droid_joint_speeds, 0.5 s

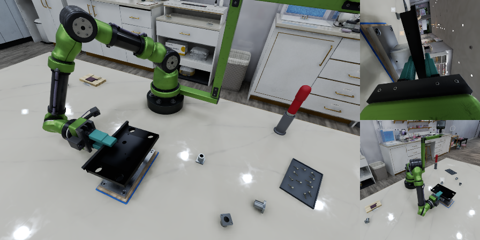R joints 29 56 -1 100 17 127 -114, 368 6 92, 0 100 -1, 0 1 100, 27. Camera 607 294 500, -70 -25 -67, -38 92 6

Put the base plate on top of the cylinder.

[-0.06, -0.03, -0.07, 0.01, 0.06, -0.09, 0.04, 0.81]
